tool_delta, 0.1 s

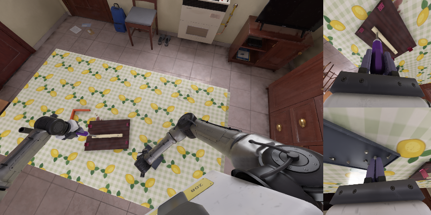R -104 858 -7, -2 96 29, -100 -1 -5, 2. L -473 660 107, 0 100 1, 78 0 62, 29. Base. Camera 878, 0 93 36, 100 0 0

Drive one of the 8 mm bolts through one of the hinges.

R500500501500500500499 L499499503500500500471 B500500500
